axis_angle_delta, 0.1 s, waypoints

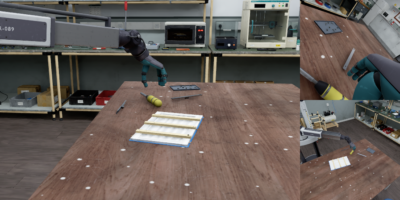R 580 669 853, 0 0 -100, 87 50 0, 56, tips 15 12 122, 21 83 123, 4 83 123, -12 83 120, -28 84 106. Base. Camera 695 -774 1165, -9 96 -26, 100 9 0

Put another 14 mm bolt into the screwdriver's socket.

position: 0.0 0.0 0.1; gripper: 5.6; thumb: 0.0 0.0 0.0; index: 0.0 0.0 0.0; middle: 0.0 0.0 0.0; ring: 0.0 0.0 0.0; little: 0.1 0.0 0.0
base: 0.0 0.0 0.0
